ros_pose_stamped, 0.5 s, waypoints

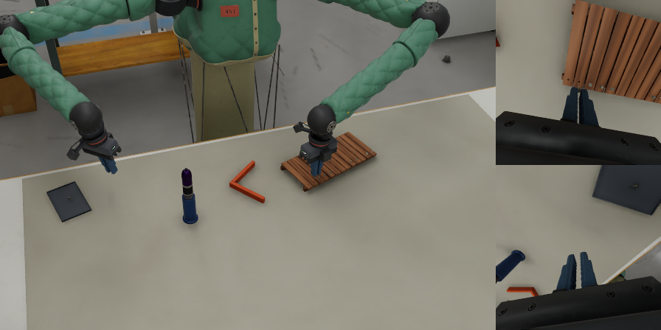R 617 -555 134, 0 18 -98, -72 -68 -13, 9. L 750 65 73, 0 0 -100, -28 96 0, 5. Base. Camera 1988 -552 1357, -70 22 -68, 29 96 1
right_pose: {position: {x: 0.6171, y: -0.5545, z: 0.1335}, orientation: {x: -0.916, y: 0.391, z: 0.035, w: 0.085}}
right_gripper: {position: 0.0091}
left_pose: {position: {x: 0.7498, y: 0.0646, z: 0.0733}, orientation: {x: 0.142, y: -0.990, z: 0.002, w: 0.001}}
left_gripper: {position: 0.0051}
base: {forward: 0.0000, left: 0.0000, turn_left: 0.000}

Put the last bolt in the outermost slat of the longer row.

right_pose: {position: {x: 0.6090, y: -0.6148, z: 0.1235}, orientation: {x: -0.744, y: 0.666, z: 0.039, w: 0.042}}
right_gripper: {position: 0.0096}
left_pose: {position: {x: 0.7498, y: 0.0646, z: 0.0593}, orientation: {x: 0.146, y: -0.989, z: -0.001, w: 0.001}}
left_gripper: {position: 0.0005}
base: {forward: 0.0001, left: -0.0006, turn_left: 0.000}
